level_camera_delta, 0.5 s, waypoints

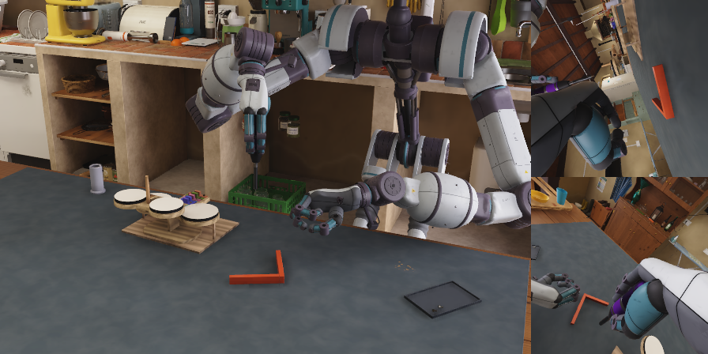R -18 485 1452, 0 100 -1, -11 -1 -99, 24, tips 22 36 153, 33 81 154, 9 82 154. L 101 658 1334, -47 22 -85, 88 18 -44, 0, tips 24 -46 133, 27 -71 135, 9 -55 89. Base. Camera 1547, 0 37 93, 100 0 0

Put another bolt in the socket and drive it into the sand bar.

R453522549501500499485t501528490i498490497m499484494 L567502468530521477501t500501500i500499500m500500504 B500500500
